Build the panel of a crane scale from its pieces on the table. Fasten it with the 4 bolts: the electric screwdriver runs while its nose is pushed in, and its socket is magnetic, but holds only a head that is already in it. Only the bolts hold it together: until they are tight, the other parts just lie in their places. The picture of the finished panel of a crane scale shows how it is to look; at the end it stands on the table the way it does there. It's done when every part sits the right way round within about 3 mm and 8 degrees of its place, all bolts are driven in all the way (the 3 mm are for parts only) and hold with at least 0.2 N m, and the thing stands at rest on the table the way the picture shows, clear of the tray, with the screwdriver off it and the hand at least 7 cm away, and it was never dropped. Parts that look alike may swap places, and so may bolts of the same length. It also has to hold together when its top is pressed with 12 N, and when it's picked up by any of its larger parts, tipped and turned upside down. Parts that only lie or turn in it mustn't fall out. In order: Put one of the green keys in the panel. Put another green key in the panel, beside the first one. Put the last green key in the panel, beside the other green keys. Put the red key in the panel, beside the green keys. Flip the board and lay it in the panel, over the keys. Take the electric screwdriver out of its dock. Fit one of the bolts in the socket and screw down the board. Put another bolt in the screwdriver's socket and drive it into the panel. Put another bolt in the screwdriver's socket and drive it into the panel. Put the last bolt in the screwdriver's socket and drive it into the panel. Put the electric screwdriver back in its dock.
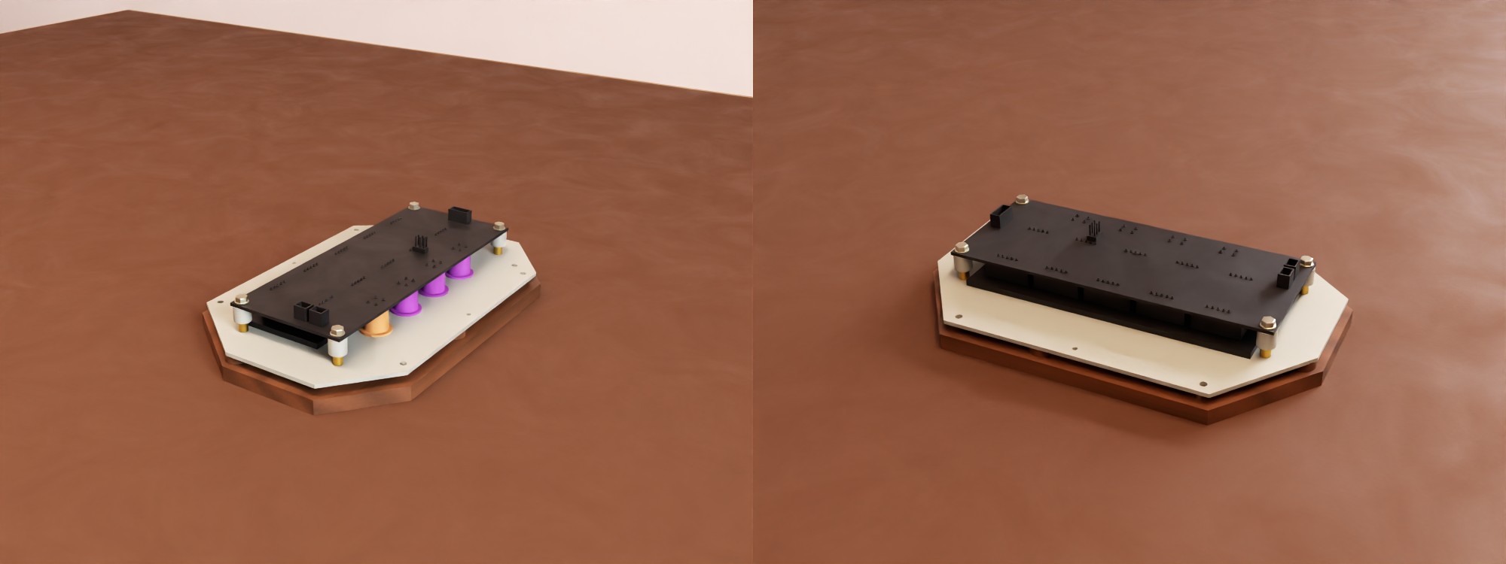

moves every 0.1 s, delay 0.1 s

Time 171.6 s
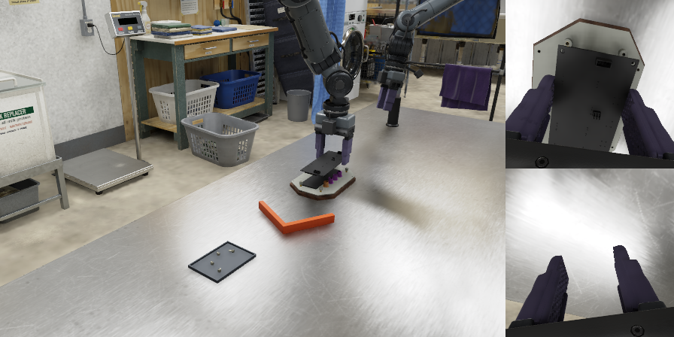C524 R616611636487598489512491401046e686500639 L554621534499600502581502442066e518504485

R516508524508500490500
R511506518506500493500
R507504510503500496500
L500500500
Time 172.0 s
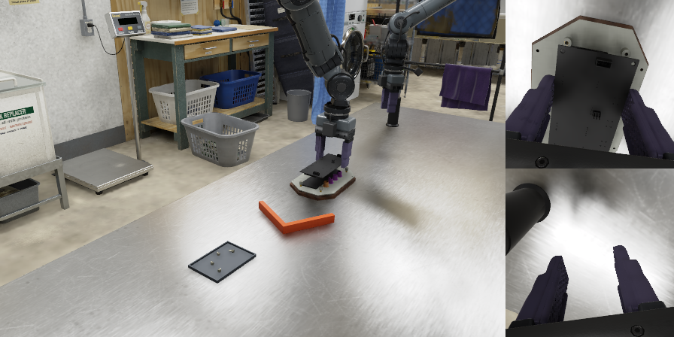C524 R622615645500600499512499401046e681500639 L554621534498600502581502442066e519504485

R500500500
hold
hold
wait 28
L500503500499500499500
